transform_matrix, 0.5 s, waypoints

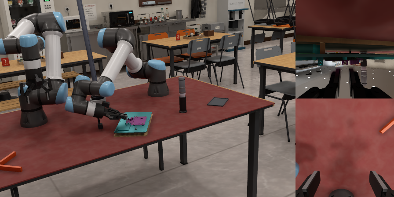R 378 -437 986, 0 -1 -100, 0 -100 1, 81. L 440 -39 820, 35 87 -34, -93 37 -1, 15. Camera 1955 -729 1427, -83 47 -30, 50 86 -6
right matrix: 1.000 0.001 -0.004 0.378 0.001 -1.000 -0.007 -0.437 -0.004 0.007 -1.000 0.986; gripper: 0.081
left matrix: -0.117 -0.930 0.349 0.440 -0.317 0.368 0.874 -0.039 -0.941 -0.008 -0.338 0.820; gripper: 0.015

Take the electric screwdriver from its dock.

left matrix: -0.126 -0.941 0.314 0.439 -0.492 0.334 0.804 -0.016 -0.861 -0.054 -0.505 0.919; gripper: 0.026
